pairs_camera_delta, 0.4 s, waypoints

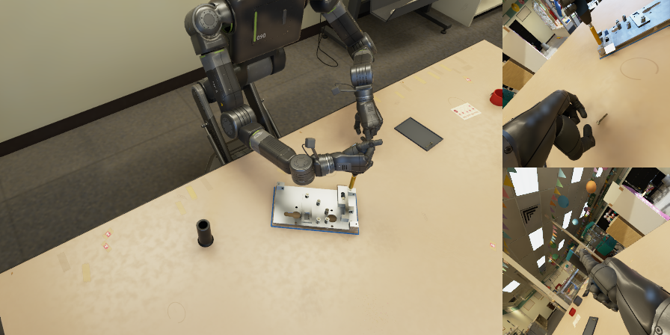R 352 -79 1158, 69 -62 37, 70 43 -57, 0, tips 67 94 79, 21 34 70, 5 29 66, -11 26 61, -27 39 74. L 391 -107 1424, 1 64 77, -31 -73 61, 5, tips 18 -32 106, 18 -62 108, 6 -43 74, -10 -40 66, -21 -39 60. Base. Camera 1057, 0 -64 -77

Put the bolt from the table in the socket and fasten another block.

R: position x=+0 y=+0 z=+0 rotation rx=-0.3 ry=-0.1 rz=+0.0 thumb thumb_x=-2 thumb_y=+1 thumb_z=+1 index index_x=+0 index_y=+1 index_z=-4 middle middle_x=+0 middle_y=+3 middle_z=-7 ring ring_x=+0 ring_y=+2 ring_z=-6 little little_x=+0 little_y=+0 little_z=-3 | L: position x=-5 y=+3 z=-4 rotation rx=-0.3 ry=+16.3 rz=+19.8 thumb thumb_x=+0 thumb_y=+0 thumb_z=+0 index index_x=+0 index_y=+0 index_z=+0 middle middle_x=-1 middle_y=+0 middle_z=+0 ring ring_x=+0 ring_y=+0 ring_z=+0 little little_x=+1 little_y=+0 little_z=-1 | base forward=+0 left=+0 turn_left=+0.0
